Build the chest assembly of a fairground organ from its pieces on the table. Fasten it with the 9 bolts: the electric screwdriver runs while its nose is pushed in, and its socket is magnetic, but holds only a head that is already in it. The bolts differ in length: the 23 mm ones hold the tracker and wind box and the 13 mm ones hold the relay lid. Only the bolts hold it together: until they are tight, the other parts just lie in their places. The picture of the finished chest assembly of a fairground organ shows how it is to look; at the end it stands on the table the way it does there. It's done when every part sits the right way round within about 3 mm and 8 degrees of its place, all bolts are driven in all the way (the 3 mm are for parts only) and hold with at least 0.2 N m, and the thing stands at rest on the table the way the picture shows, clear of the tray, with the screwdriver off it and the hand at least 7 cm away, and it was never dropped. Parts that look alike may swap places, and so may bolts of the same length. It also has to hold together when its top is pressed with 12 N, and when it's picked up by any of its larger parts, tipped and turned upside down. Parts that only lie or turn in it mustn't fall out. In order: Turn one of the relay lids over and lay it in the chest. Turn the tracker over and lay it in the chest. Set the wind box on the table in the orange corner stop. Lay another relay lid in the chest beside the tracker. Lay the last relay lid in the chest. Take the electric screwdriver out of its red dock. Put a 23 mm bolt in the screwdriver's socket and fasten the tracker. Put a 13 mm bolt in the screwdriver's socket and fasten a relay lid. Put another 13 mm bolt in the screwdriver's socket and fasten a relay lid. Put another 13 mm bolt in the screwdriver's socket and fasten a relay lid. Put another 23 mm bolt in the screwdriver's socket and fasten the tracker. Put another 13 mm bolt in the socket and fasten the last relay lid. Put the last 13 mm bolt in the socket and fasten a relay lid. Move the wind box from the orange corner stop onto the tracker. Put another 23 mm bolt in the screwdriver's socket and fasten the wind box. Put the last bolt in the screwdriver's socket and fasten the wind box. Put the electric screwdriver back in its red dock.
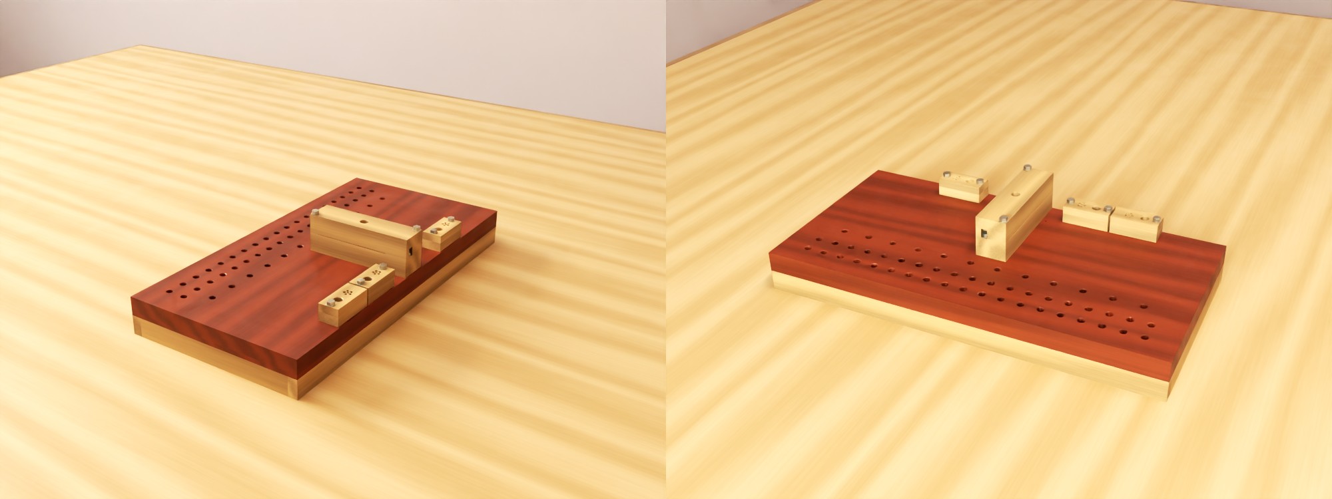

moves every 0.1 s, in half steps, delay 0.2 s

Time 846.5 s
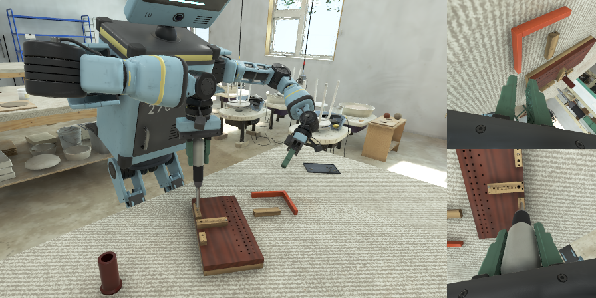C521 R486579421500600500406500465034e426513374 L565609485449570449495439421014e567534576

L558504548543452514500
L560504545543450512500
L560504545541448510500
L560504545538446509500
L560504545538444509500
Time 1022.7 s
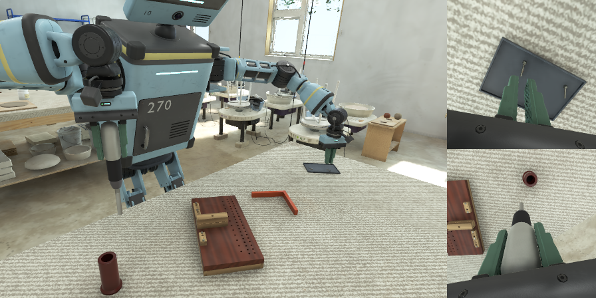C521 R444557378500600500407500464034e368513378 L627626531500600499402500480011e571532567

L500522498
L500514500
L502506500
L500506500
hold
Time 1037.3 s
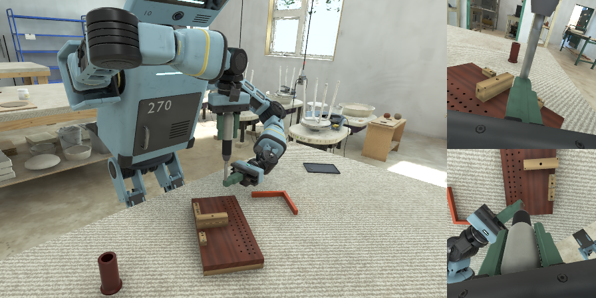C521 R506565438500600500407500464034e448500388 L505603438429504429429500571000e559573547

hold
hold
hold
hold
hold
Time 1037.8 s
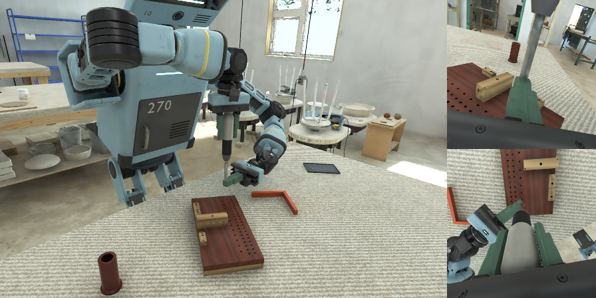C521 R506565438501600500407500464034e448499388 L506604438429504429429500571000e559573547

hold
hold
hold
L500500500500500500514
hold
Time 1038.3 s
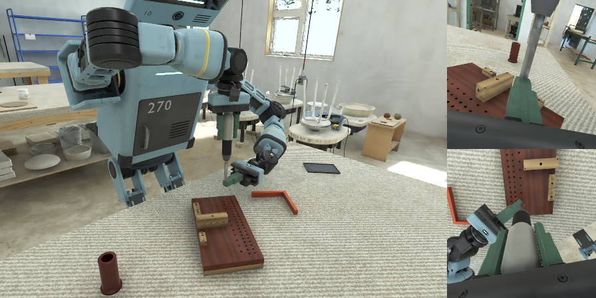C521 R506565438500600500407500464034e448500388 L506604438429504429429500571000e559573547

hold
hold
L502500502
L507502505
L515502513502500500500
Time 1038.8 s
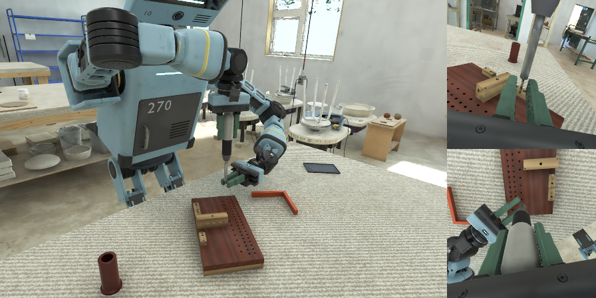C521 R506565438500600500407500464034e448500388 L506603438429504429429500571014e560573547

L527502525506500499500
R498498498 L542502539514500497496
R492498491 L557504554524498497500e532438541
R484500479e477496486 L572506563532496496500
R472504463 L576508567539496492500
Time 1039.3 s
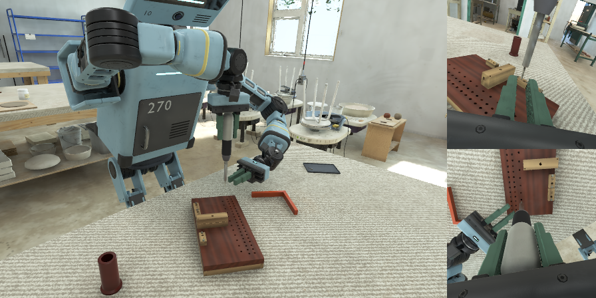C521 R506565438500600500407500464034e448500388 L513604445430510430429496570010e562569552

R461504448 L581508570545494491500
R451506436 L581508572545492491500
R448506431 L582506574545490491500
R450506434 L584506573545488491500
R456508443 L586508573543486490500e499440537
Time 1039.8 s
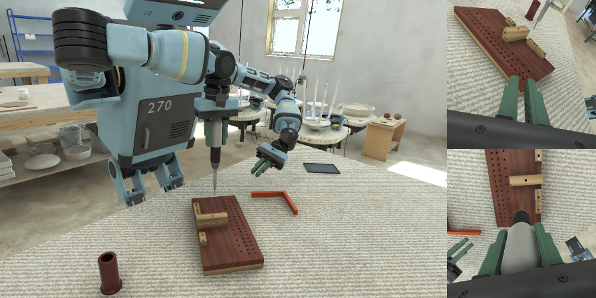C521 R496567425501600500407501464034e436501381 L534606464436540435424475560010e569546565

R465514456e450508483 L586512575542486488500
R475518468 L584510575542484488500
R486514480 L586506575542482488500
R492512489 L587510579542482486500
R497502496 L591508578540480484500
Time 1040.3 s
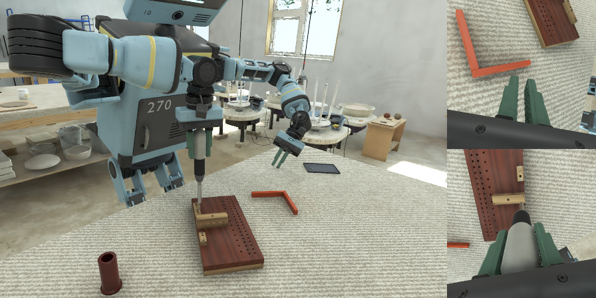C521 R486571412500600500407500464034e420505374 L559608486451572450413463532010e567530577

L590510576537478482500
L588510576537476482500
L586512577537476481500
L586518577535476481500
L586524575533476479500
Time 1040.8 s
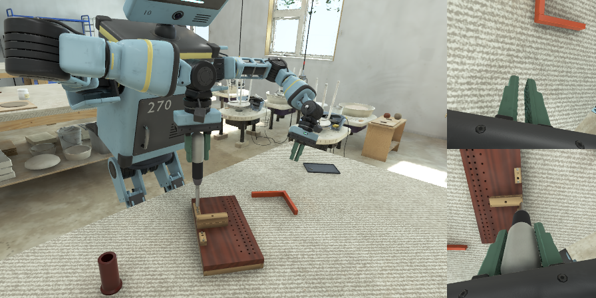C521 R486572411500600500407500464034e419505374 L580610505470590468405469504010e564527583

L584530573530476478500
L577536569528476478500
L567538560525480481500
L554534548521484484500
L539524533514488487500
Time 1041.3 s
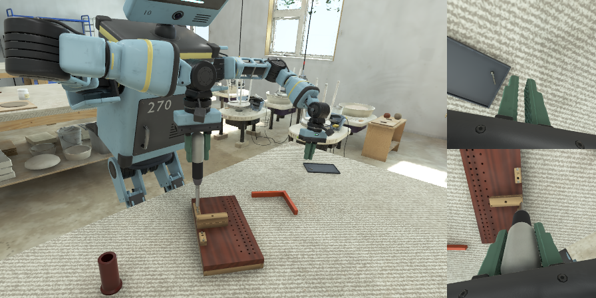C521 R486572411500600500407500464034e419505374 L601618525491599491404489475010e563527584

L522514518506494491500
L509506506503498495500
hold
hold
L500500500
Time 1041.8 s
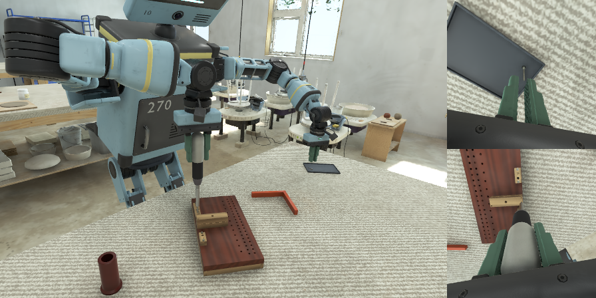C521 R486572411500600500407500464034e419505374 L608623531500600499405500468010e565529582

hold
hold
hold
hold
hold
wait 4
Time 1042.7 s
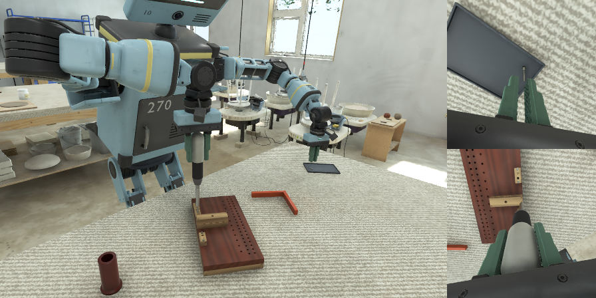C521 R486572411500600500407500464034e419505374 L608623531500600499405500468010e565529582

hold
hold
hold
hold
hold
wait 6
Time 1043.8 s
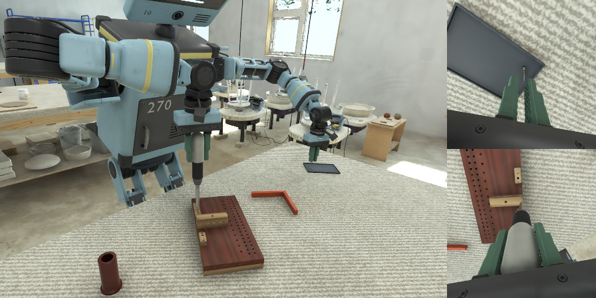C521 R486572411500600500407500464034e419505374 L608623531500600499405500468010e565529582

hold
hold
hold
hold
hold
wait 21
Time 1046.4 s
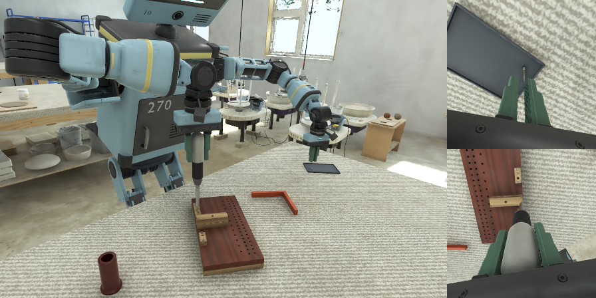C521 R486572411500600500407500464034e419505374 L608623531500600499405500468010e565529582

hold
hold
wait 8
R502500498
R501504494
R500508492
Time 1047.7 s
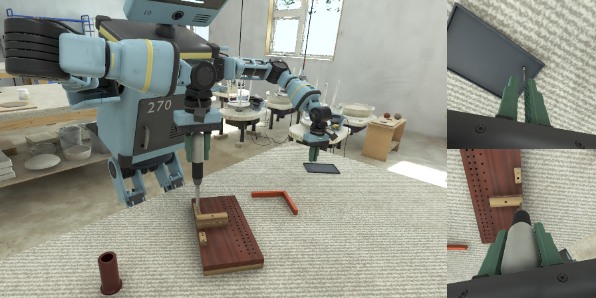C521 R486572411500600500407500464034e419505374 L608623531500600499405500468010e565529582

R500510492
R501508494
R501506496
R502504500
R500504500
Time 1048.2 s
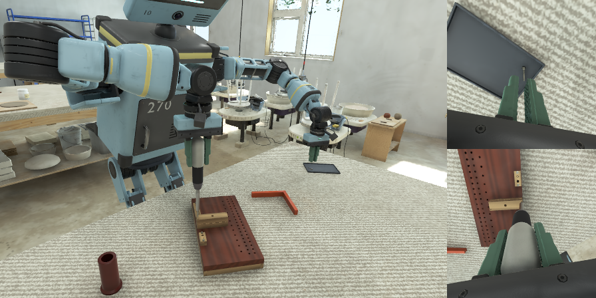C521 R486574409500600500407500464034e419507373 L608623531500600499405500468010e565529582

R500504500
R500504500
R500504502 L500506498
R500504502 L499516494
L500528492500502500500
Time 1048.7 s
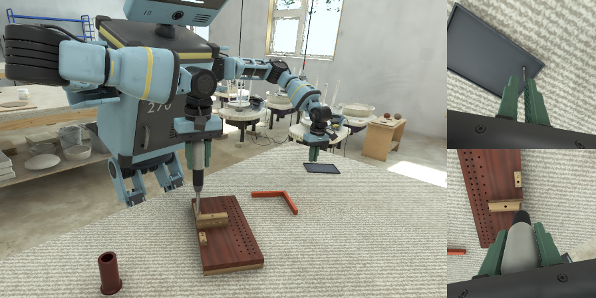C521 R487576409500600500407500464034e419507373 L608623531500600499405500468010e565529581

L500538492
L500538492
L500530498
L500520500
L500512500
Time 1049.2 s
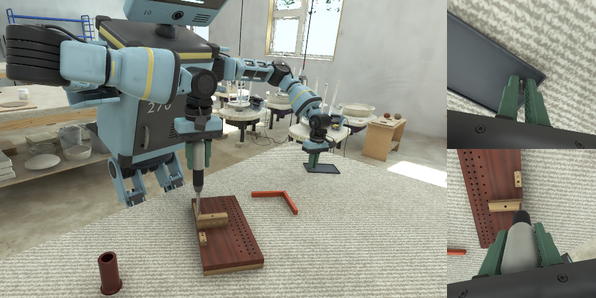C521 R487576410500600500407500464034e420507373 L608631529500600499405500469010e567531577

hold
hold
L500504498500500500490
hold
hold
hold
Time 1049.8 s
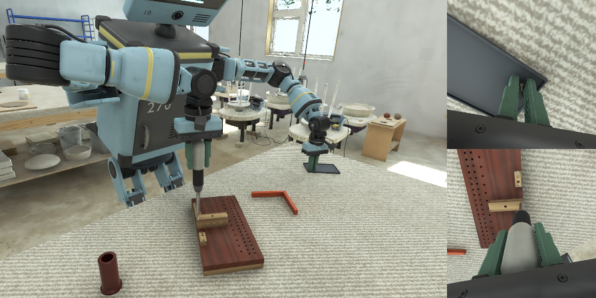C521 R487576410500600500407500464034e420507373 L608633529500600500405500468007e567532576

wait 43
R500500500 L498500500
R500498500 L498496500
R500496502 L502490502
R498494502 L507486503
L515492503
R500496500 L521500504
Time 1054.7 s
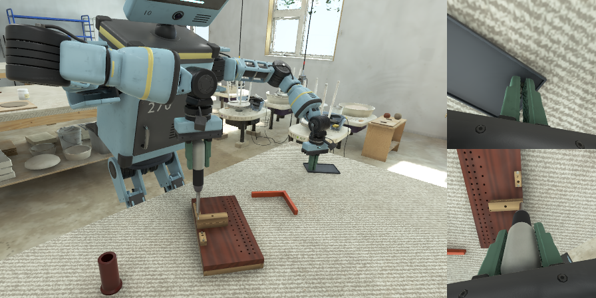C521 R487576410500600500407500464034e420507373 L608632529500600500405500469006e567532576

L517506503
R502502500 L509510502
R500504500 L502512502
R498504500 L500510502
L500504500
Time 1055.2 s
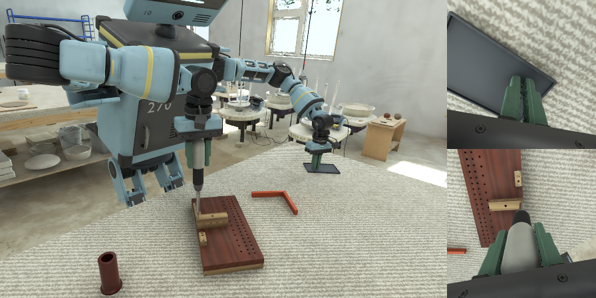C521 R487576410500600500407500464034e420508373 L612632530500600499405500468006e568532575

R500502500 L500502500500500500514
L500502500500500500506
hold
hold
hold
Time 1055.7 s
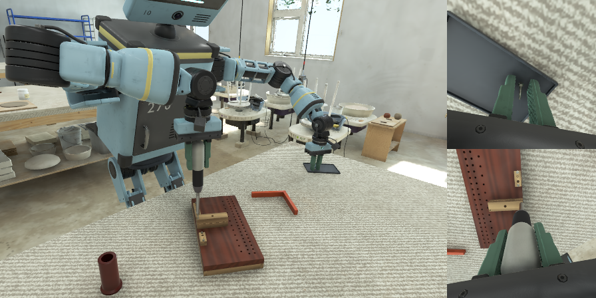C521 R486577410500600500407500464034e420508373 L612633530500600500405500468019e568532574

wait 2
L500498500
L502492500
L499480504500492500500
L494470511500484500500
L491466518500476500500
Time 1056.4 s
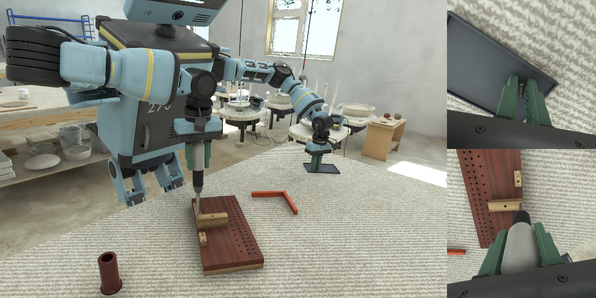C521 R487577410500600500407500464034e420508373 L612632530500600500405500468012e568532575

L490464520500470500500
L489472518500474500500
L492482512500482502500
L497492507500490502500
hold
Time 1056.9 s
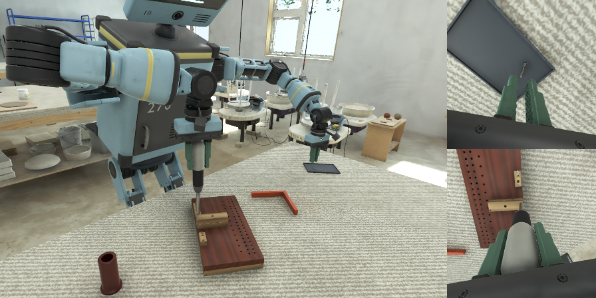C521 R486576410500600500407500464034e420508373 L610624534500600500414500449012e564529583

hold
hold
hold
hold
hold
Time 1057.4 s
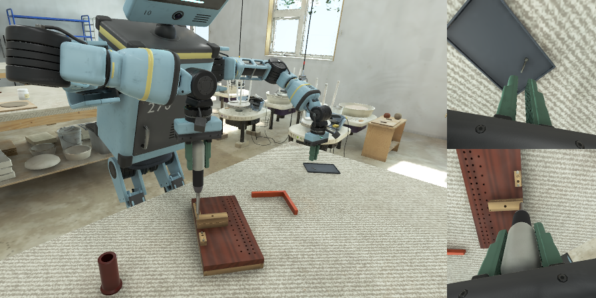C521 R486577410500600500407500464034e420508373 L610623535500600500416500445012e564529583

hold
hold
hold
hold
hold
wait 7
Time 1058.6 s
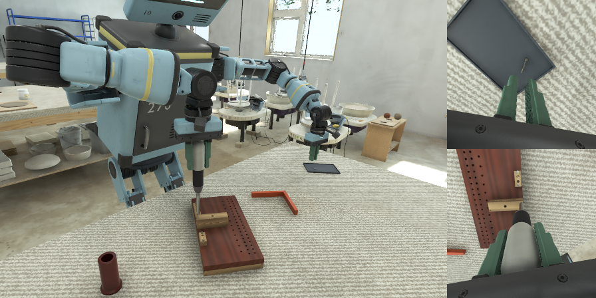C521 R487577410500600500407500464034e420508373 L610623535500600500416500445012e564529583

hold
hold
hold
hold
hold
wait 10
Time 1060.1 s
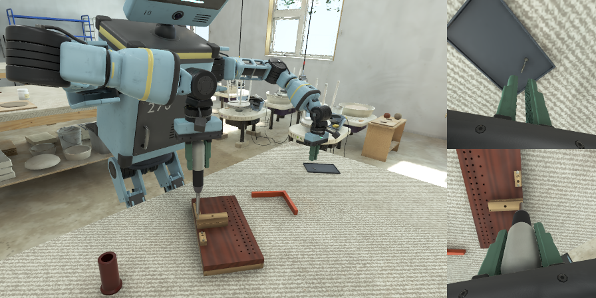C521 R487577410500600500407500464034e420508373 L610623535500600500416500445012e564529583

hold
hold
hold
hold
hold
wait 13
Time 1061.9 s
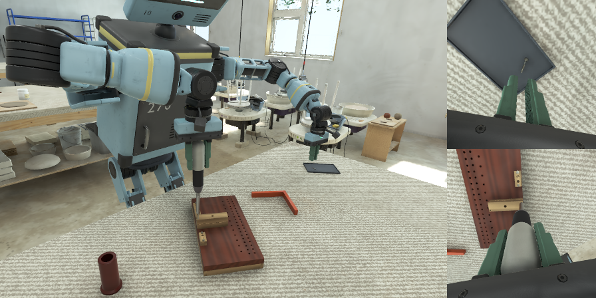C521 R487577410500600500407500464034e420508373 L610623535500600500416500445012e564529583

hold
hold
hold
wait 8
L500500500500500500503
R500502500 L502506498500504500500
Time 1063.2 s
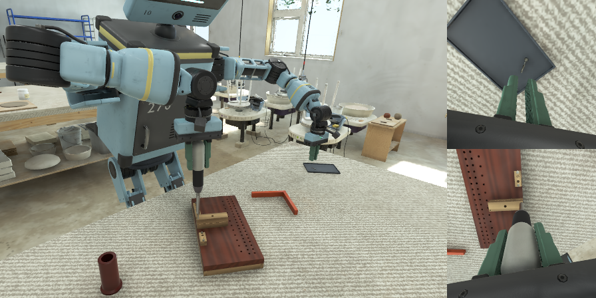C521 R487577410500600500407500464034e420508373 L610623535500600500416500445012e564529583

R500506500 L503518493500508500497
R500510500 L504530491500512500500
R500512502 L508538490500514500500
R500510502 L505538493500512500500
R502508500 L502530498
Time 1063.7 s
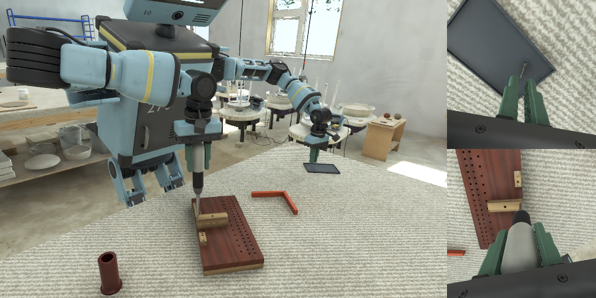C521 R487578410500600500407500464034e420509373 L610626534500600500413500450009e565530581

R500506500 L500520502
R500504502 L500510500
R500506502 L500504500
R500506500
R500506500
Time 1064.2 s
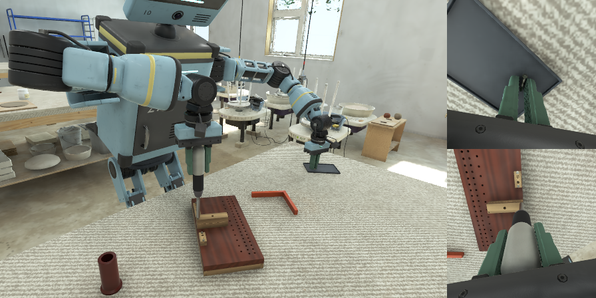C521 R487580410500600499407500464034e421510373 L611633533500600500411500455009e567533577

hold
L500504500500500500491
hold
R502506500
hold
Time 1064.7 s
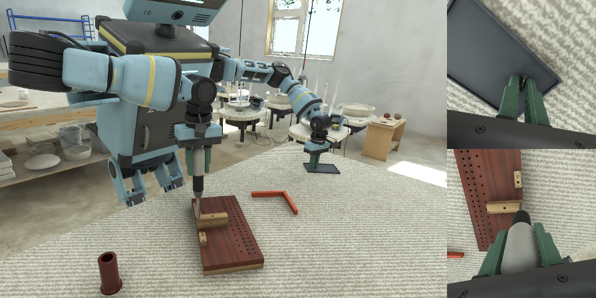C521 R487580410500600499407500464034e421510373 L611633533500600500411500455002e567533577

hold
hold
R500504502
hold
R498504502
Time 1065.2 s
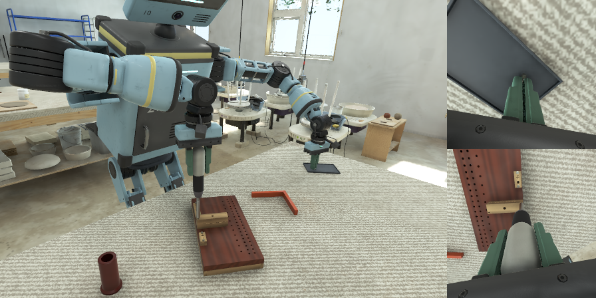C521 R487581410500600500407500464034e421510373 L611633533500600500411500455001e567533577

hold
R500504500
R502504500
R502506502
Re502496502
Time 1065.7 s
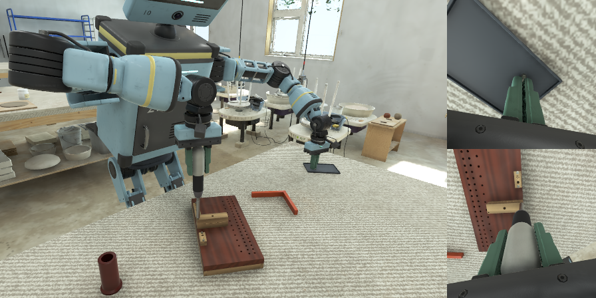C521 R487581410500600499407500464034e421510373 L611633533500600500411500455002e567533577

hold
R500504500
R500506500
hold
hold
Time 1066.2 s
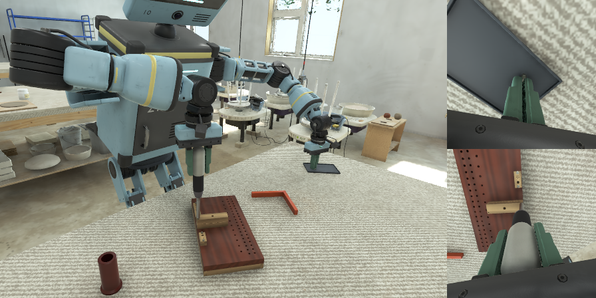C521 R487581410500600499407500464034e421509373 L611633533500600500411500455002e567532577

R500506500
hold
hold
R500506502
hold
